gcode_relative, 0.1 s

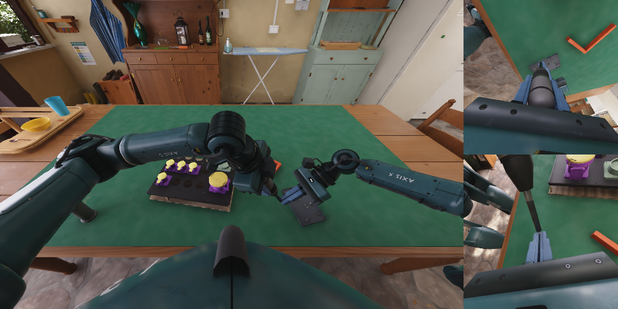R 372 -175 77, -18 70 -69, 97 25 0, 1. L 348 -93 202, 13 -49 -86, 90 -30 31, 35. Base. Head 0 44. Camera 112 0 538, 72 0 -70, 0 -100 0

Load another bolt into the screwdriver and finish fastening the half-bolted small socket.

T1 G91 G1 X0.0 Y0.0 Z0.0 A0.0 B0.0 C0.0 S0.0
T2 G91 G1 X0.0 Y0.0 Z0.0 A0.0 B0.0 C0.0 S25.5
